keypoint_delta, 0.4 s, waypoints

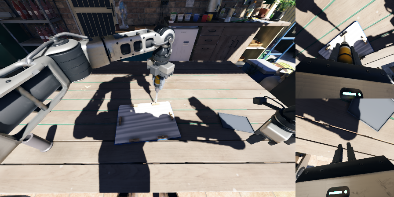R 403 382 143, 0 100 0, 87 0 49, 14. L 50 310 382, -1 100 0, 71 1 -70, 32. Base. Head 1 47. Camera 475, 0 73 68, 100 0 0

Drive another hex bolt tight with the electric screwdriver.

R500500500 L538499454492500508509500492 E500500
